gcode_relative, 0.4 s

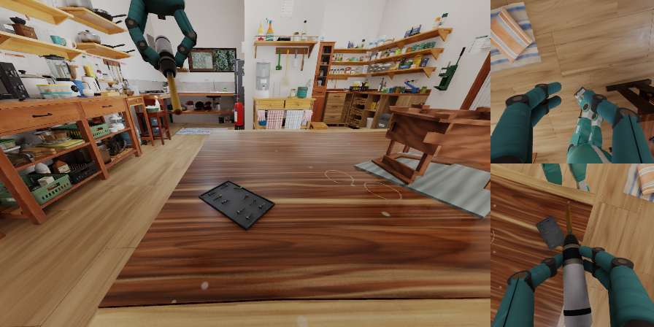R 525 -207 284, -33 17 -93, 39 92 3, 21, tips 0 -20 145, 12 18 146, -12 18 146. L 419 525 291, 0 -1 -100, 55 -83 0, 33, tips 0 26 146, 12 -24 147, -12 -24 146. Base. Head -44 25. Camera 169 -63 235, 65 -63 -42, -70 -72 0

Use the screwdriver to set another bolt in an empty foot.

T1 G91 G1 X0.0 Y0.0 Z0.0 A0.0 B0.0 C0.0 S5.9
M100 (base) -48.7 -33.2 10.8
